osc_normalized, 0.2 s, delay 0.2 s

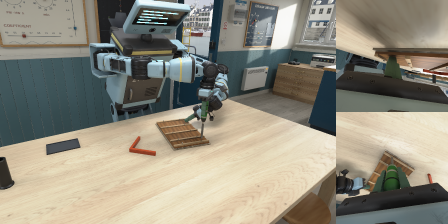R 564 72 951, 0 0 -100, 50 -86 0, 30. L 326 167 790, -55 -55 -63, 71 -70 0, 0. Base. Camera 1241 -632 1321, -76 54 -37, 57 82 3

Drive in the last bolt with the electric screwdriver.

[-0.048, -0.209, -0.007, 0.000, 0.000, 0.000, 1.00, 0.000, 0.000, 0.000, 0.000, 0.000, 0.000, 1.00, 0.000, 0.000, 0.000]
